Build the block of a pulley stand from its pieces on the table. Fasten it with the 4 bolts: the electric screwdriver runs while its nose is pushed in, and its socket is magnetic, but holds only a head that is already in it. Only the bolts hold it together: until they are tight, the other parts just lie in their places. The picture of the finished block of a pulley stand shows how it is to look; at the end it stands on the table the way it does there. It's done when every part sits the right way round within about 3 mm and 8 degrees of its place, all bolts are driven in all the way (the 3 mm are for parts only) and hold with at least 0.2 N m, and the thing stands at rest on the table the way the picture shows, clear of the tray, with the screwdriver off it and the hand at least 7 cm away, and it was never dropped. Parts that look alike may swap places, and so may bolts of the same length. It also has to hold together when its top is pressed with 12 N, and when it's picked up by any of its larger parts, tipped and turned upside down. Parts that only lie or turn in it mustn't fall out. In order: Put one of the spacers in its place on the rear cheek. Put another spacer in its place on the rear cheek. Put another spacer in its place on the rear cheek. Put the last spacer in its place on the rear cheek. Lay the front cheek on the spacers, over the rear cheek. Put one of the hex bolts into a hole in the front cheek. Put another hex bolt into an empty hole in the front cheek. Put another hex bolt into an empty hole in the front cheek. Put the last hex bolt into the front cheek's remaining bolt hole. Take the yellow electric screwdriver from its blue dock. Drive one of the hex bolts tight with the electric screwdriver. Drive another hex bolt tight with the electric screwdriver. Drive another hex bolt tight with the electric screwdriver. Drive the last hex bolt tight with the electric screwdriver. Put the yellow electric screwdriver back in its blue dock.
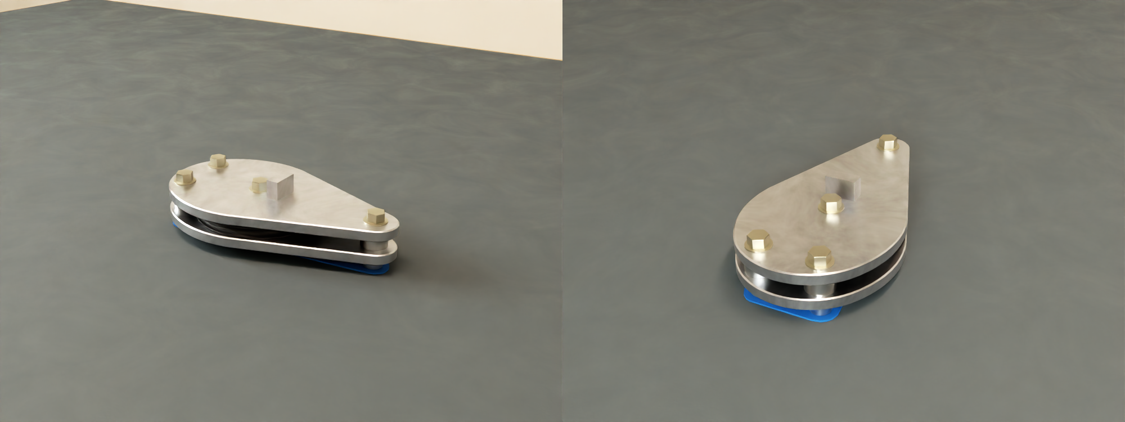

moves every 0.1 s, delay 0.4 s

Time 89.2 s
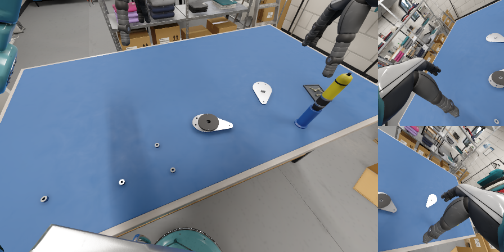C553 R567540327500600501516499599096t515488623i521606624m504606625e611539275 L471534343500600500485500401096t515512623i521394624m504394625e412532308 E509553

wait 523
R500495499 L500495499
R500486498e498488497 L500486498e501488496
R499478498501500500500e496480494 L500478498501500500500e502480493
R499473498e494476493 L500474498e503477492
R500476500e493479494 L500476500e504479493
R501481503e494483496 L500481503
R501489503499500500500 L500489503499500500500
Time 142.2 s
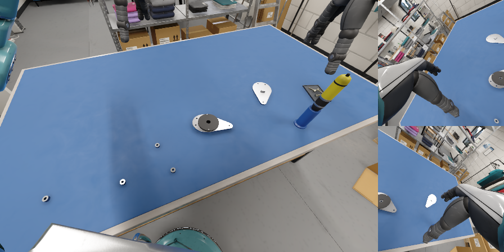C553 R567537327500600501516499599096t515488623i521606624m504606625e611538275 L471531343500600500485500401096t515512623i521394624m504394625e413531307 E509553

R500497501
L500501501
hold
hold
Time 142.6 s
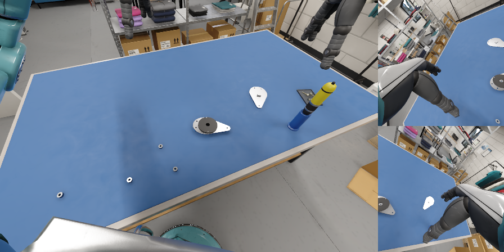C554 R566536328500600501517499599096t515488623i521606624m504606625e607537273 L471530345500600500483501401096t515512623i521394624m504394625e413530308 E509553

hold
hold
B500497503
B500489511
